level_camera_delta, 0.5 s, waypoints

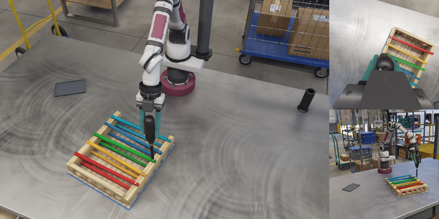R -64 754 607, -6 95 -29, -98 1 21, 35. Camera 1741, -2 73 68, 100 2 0

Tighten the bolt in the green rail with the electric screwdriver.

R501504499501500500465
